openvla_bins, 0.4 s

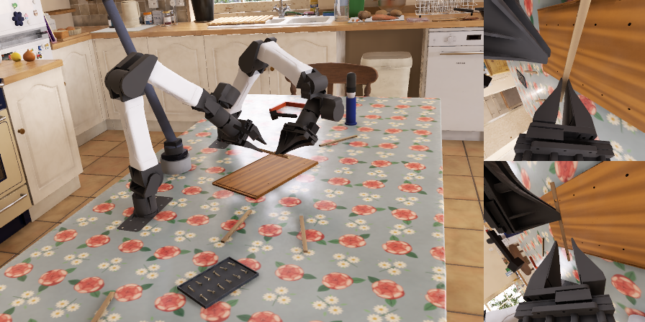R 61 -46 1514, 63 49 60, -48 86 -20, 25. L 116 -28 1513, -47 86 -18, 62 47 63, 8. Camera 1389, -7 -92 -38

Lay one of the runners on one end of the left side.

138 135 135 132 128 127 76 128 128 128 128 128 128 20
